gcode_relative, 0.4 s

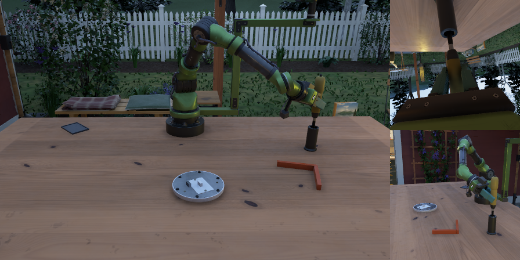R 199 486 181, -48 73 -48, -83 -56 -2, 31. Camera 1311 31 539, -92 1 -38, 1 100 0

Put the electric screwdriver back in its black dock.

G91 G1 X0.5 Y0.7 Z-33.1 A0.0 B0.0 C0.0 S0.0
